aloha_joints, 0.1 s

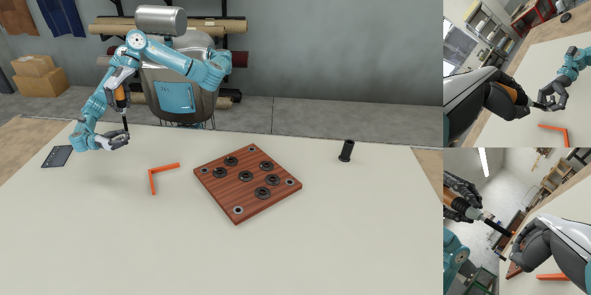R joints 68 22 -45 64 142 -62 9, 596 -24 957, -56 81 16, 83 56 0, 0, tips 18 40 106, 19 54 107, 6 45 64. L joints 115 7 -61 78 61 -93 37, 612 -20 1080, 11 3 -99, -89 44 -8, 20, tips 16 -22 125, 25 -60 126, 6 -56 125. Torso joints 163. Base. Camera 1351 481 1550, -76 -16 -63, -18 98 -3
[2.000, 0.126, -1.057, 1.360, 1.062, -1.617, 0.639, 0.21, 0.016, -0.022, 0.125, 0.025, -0.060, 0.126, 0.006, -0.056, 0.125, 1.186, 0.393, -0.781, 1.115, 2.473, -1.086, 0.152, 0.00, 0.018, 0.040, 0.106, 0.019, 0.054, 0.107, 0.006, 0.045, 0.064, 0.163, 0.000, 0.000, 0.000]

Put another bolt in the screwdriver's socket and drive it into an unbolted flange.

[1.999, 0.128, -1.059, 1.383, 1.057, -1.632, 0.668, 0.06, 0.018, -0.037, 0.122, 0.022, -0.049, 0.123, 0.007, -0.052, 0.124, 1.186, 0.393, -0.781, 1.116, 2.473, -1.086, 0.152, 0.01, 0.018, 0.043, 0.104, 0.020, 0.051, 0.106, 0.006, 0.045, 0.064, 0.163, 0.000, 0.000, 0.000]
